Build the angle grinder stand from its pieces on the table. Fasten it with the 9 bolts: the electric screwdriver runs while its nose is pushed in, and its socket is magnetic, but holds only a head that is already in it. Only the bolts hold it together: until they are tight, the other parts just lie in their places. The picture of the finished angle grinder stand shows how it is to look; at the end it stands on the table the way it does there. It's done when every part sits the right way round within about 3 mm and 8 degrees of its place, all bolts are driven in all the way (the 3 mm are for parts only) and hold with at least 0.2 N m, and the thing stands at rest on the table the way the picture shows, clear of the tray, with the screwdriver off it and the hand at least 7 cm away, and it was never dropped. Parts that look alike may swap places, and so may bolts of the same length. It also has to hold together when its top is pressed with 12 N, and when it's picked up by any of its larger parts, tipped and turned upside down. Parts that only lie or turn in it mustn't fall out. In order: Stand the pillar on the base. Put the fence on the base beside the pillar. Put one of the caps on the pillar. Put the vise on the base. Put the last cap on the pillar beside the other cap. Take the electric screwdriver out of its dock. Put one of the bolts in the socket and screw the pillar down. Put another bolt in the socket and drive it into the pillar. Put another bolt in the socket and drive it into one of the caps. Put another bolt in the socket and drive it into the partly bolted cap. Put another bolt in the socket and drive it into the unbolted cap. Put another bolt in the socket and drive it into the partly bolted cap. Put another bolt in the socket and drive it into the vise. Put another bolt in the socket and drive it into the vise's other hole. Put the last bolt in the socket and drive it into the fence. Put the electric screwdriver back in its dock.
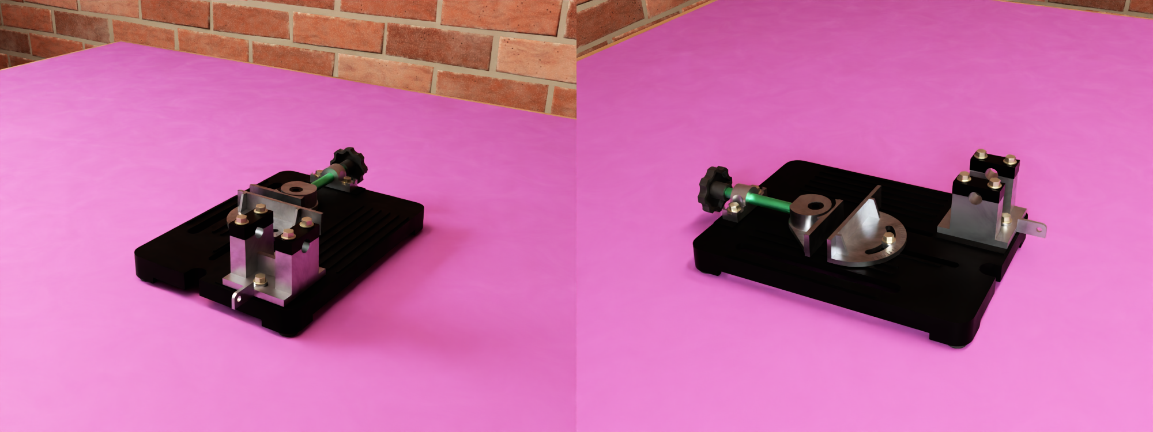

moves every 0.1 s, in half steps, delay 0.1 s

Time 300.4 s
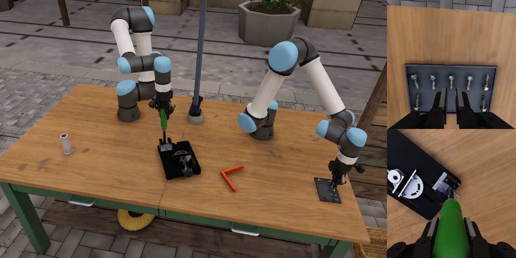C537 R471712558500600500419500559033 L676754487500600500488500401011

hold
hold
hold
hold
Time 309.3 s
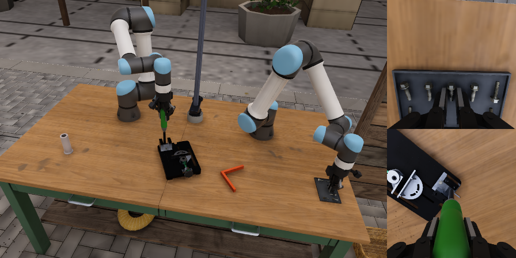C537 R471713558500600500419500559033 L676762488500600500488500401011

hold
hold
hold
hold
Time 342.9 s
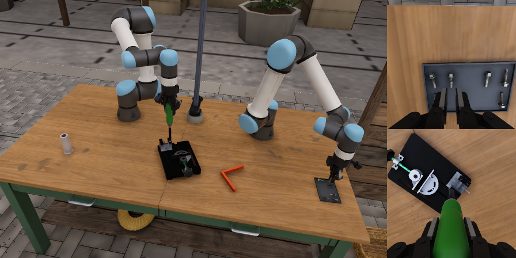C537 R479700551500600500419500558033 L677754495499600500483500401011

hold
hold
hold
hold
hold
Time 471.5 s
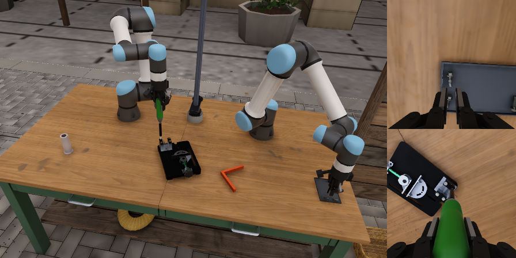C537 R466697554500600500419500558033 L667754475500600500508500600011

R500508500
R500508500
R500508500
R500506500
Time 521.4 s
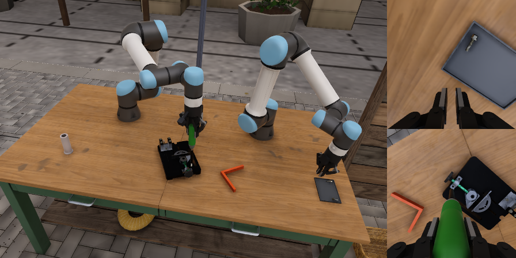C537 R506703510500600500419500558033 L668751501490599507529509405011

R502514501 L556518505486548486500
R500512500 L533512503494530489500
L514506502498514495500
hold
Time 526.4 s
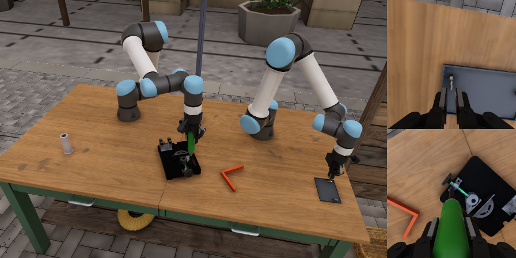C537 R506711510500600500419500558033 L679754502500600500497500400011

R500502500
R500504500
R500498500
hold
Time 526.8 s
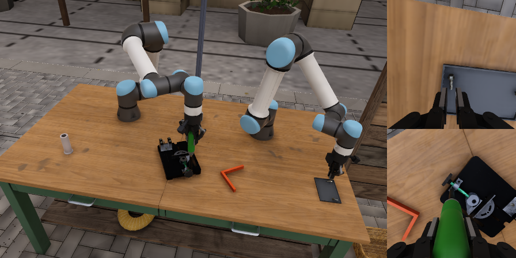C537 R506712510500600500419500558033 L679754502500600500497500400011

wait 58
R500502500
R500508500
R500512500
R500512500
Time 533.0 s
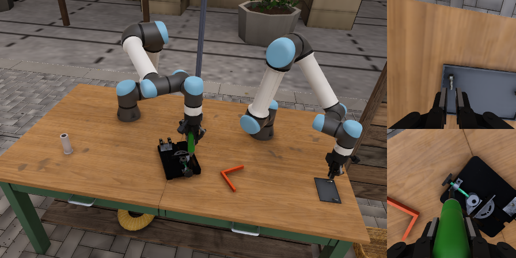C537 R506712510500600500419500558033 L679754502500600500497500400011

hold
hold
hold
hold
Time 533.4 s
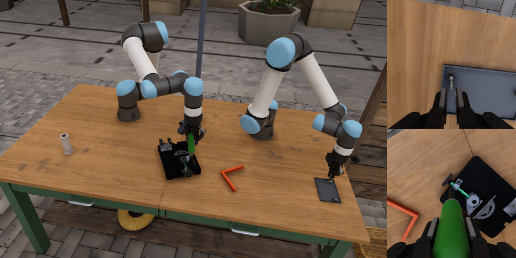C537 R506712510500600500419500558033 L679754502500600500497500400011

hold
R500510500
hold
L497506501
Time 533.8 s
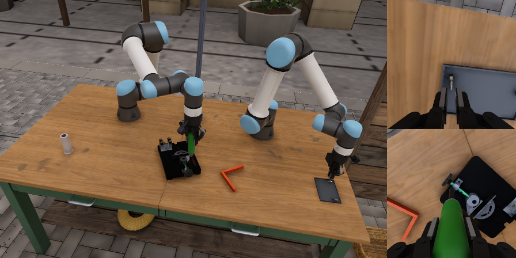C537 R507713510500600500419500558033 L679754502500600500497500400011

L494514500500502500500
R500510500 L494524500500504500500
L496528500
L497522501500502500500
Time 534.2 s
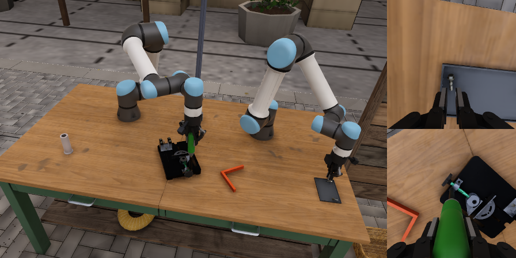C537 R507713510500600500419500558033 L678758502500600500496500400011

L497514501
L497508501
R499510502 L500506500
L501504498
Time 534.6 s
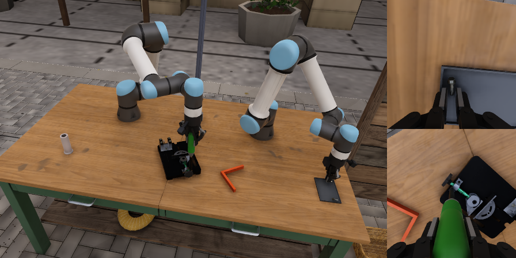C537 R507713510500600500419500558033 L677761502500600500495500400011

L501502496
L502500494
R500510500 L505500493
L504500495
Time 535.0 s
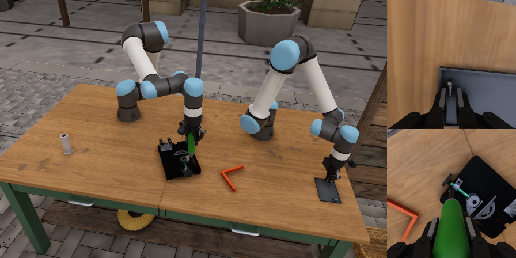C537 R506713510500600500419500558033 L678761501500600500495500400011

L502500494
R500510500 L502500494
L501500496
L501500498
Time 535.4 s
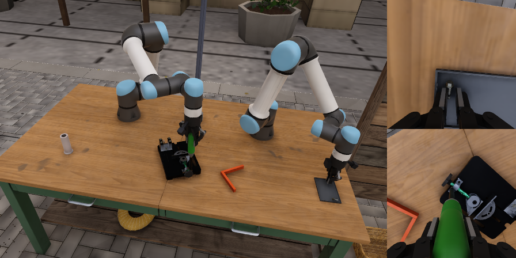C537 R507714510500600500419500558033 L678761500500600500495500400011

L500500500
L501504503
R500510500 L502506501
L500506500
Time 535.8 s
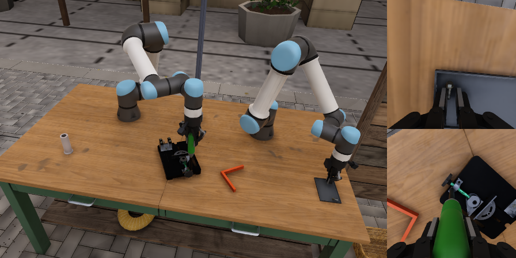C537 R507714510500600500419500558033 L678762500500600500495500400011

hold
hold
R500510500 L500500500500498500489
hold
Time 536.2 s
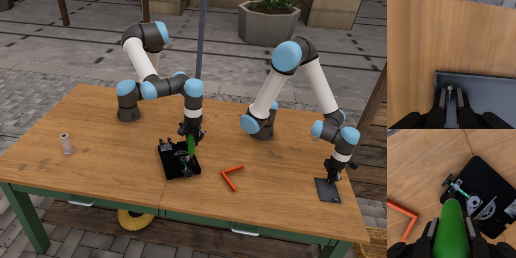C537 R507714510500600500419500558033 L678762500500600500495500400011

L500500500500500500500
hold
R500510500
hold
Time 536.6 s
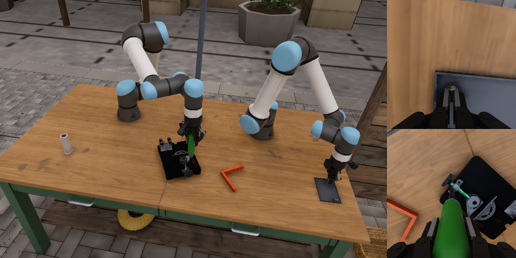C537 R507714510500600500418500557033 L678762500500600500496500400004

R500510500500502500500
hold
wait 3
L500498500
L500486500
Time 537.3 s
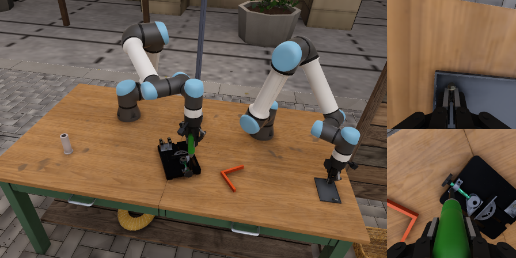C537 R507714510500600500419500558033 L678762500500600500496500400004

L500476500
L502468501
L502468501
L500472500
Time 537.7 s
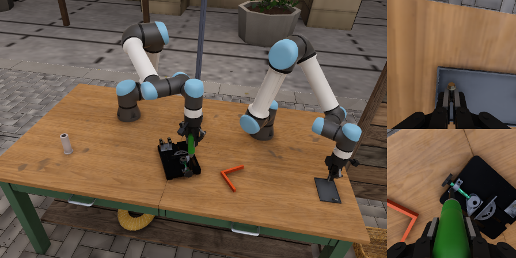C537 R507714510500600500419500558033 L678757500500600499496499400004

L498482499
hold
hold
hold
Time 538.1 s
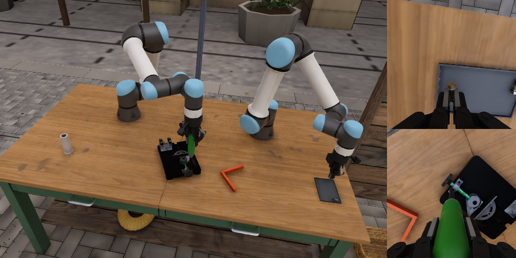C537 R507714510500600500419500558033 L678754500500600500496500400004

hold
hold
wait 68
R499506502 L487498499501490503500
R499500502 L470496501504476506500
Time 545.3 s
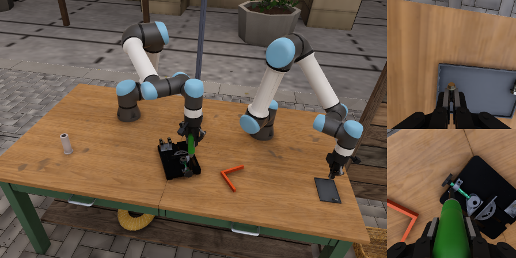C537 R507714510500600500419500558033 L678754500500600500496500400004

R500486500 L446494500511458509500
R500474500 L428494497516442513500
R512458503498500495500 L415492498520430515500
R529448503493500491500 L409490502524422516500
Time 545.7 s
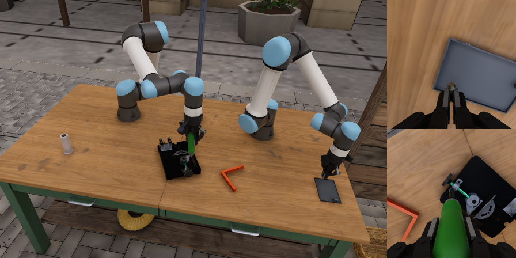C537 R507710510500600500419500558033 L665752500491599507531509406004

R551452508490500487500 L404488502530420516500
R572460514489500485500 L405488501535422516500
R585466519488500482500 L404488498539424511500
R591470519486500481500 L403488500541426510500
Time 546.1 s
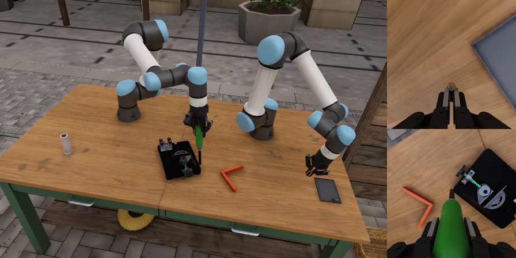C537 R519701512510599492419513558033 L645750500474595519576532444004

R590474517486500481500 L406490499543428506500
R590476517487500480500 L406492499547428506500
R590482517489500480500 L403492500551430503500
R592486518488500482500 L402490502554432500500
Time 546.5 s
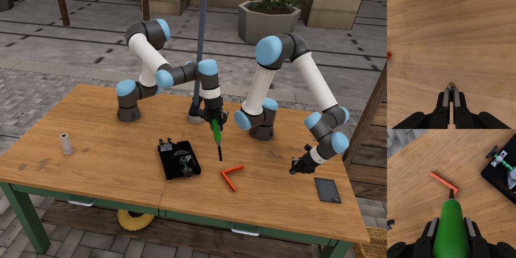C537 R539696516523596483422529556033 L624748501458585531590543504004

R590490517486500481500 L404490502555436496500
R589494514486500481500 L407488501558438495500
R579506508490500483500 L414488500554444494500
R564516502491500486500 L423490499550454494500
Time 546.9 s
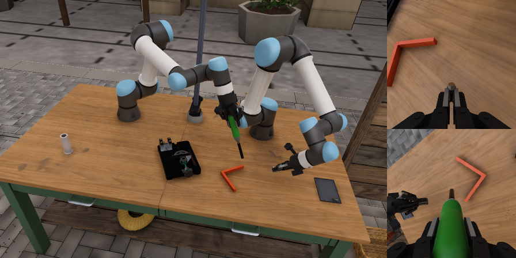C537 R556694519533591475426542553033 L606746501446574540579529554004

R543522496494500489500 L442492498538466496500
R526524495 L461494500527476498500
R513522494497500497500 L474496500518484499500
R509514495 L481498499512490496500
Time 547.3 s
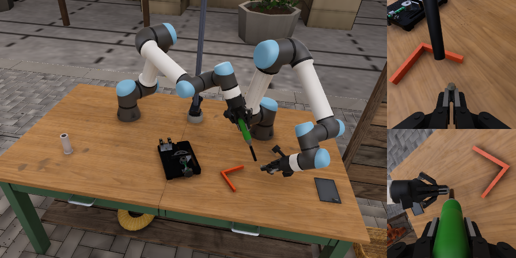C537 R567699518540587471430549551033 L592744501438564545561504579004

R503508497 L489500500507494499500
hold
L500500500
hold
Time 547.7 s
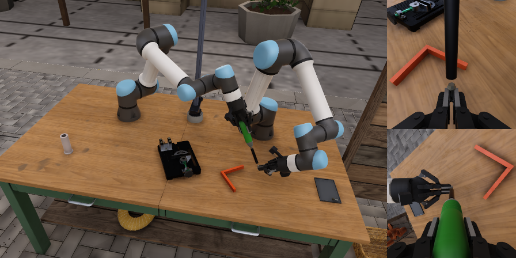C537 R568701518540587470430550551033 L590744501436562546558500581004

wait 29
L500498500
L497494501
L497490503
L497490503
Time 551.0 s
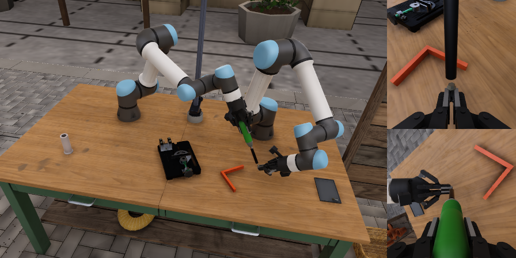C537 R568701518540587470430550551033 L590743501436562546558500581004

L497492503
L497492501
L497492501
L495492502
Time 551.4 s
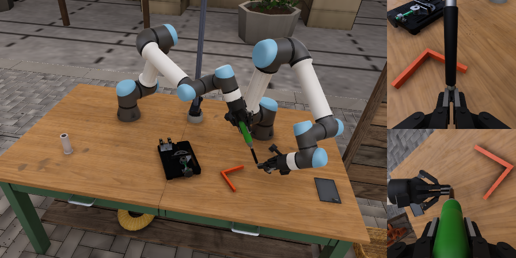C537 R568701518540587470430550551033 L589741502436562546558500581004

L494490504
L493490506
R503506499500498500500 L493490506
R501508498495490502500
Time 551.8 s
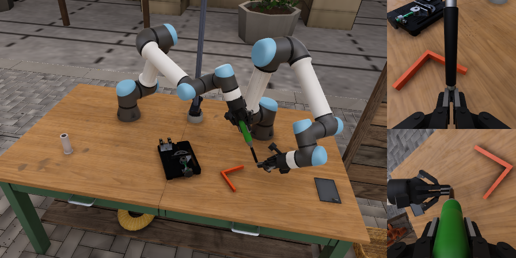C537 R568700518540587470430550550033 L588740503437563546558500581004

R501508498491480505500
R501506498489476506500
R503506499489478506500
R503506499493486506500
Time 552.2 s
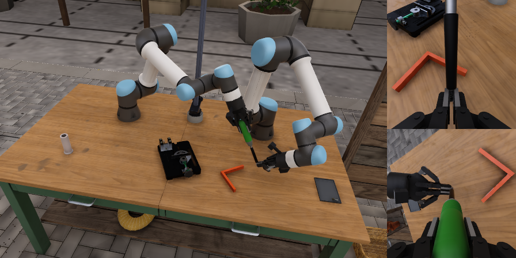C537 R567700518541586471422550539033 L588739503437563546558500581004

hold
hold
hold
hold
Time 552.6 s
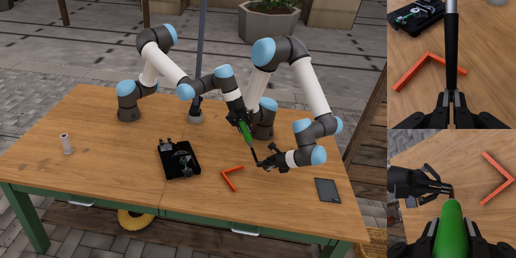C537 R568700518541587471419549532033 L588739503437563546559500581004

hold
hold
hold
hold
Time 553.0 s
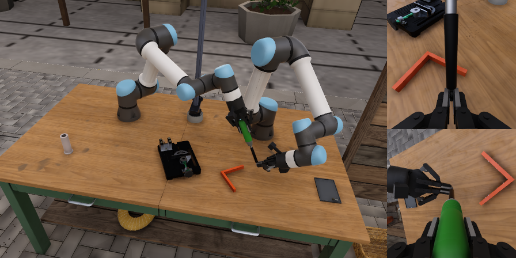C537 R568700518541587471419549532033 L588739503437563546558500581004

hold
hold
hold
hold
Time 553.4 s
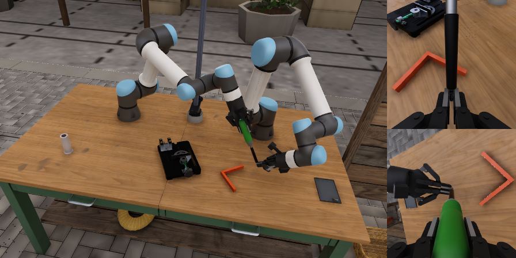C537 R568700518540587471419549532033 L588739503437563546559500581004

hold
hold
hold
hold
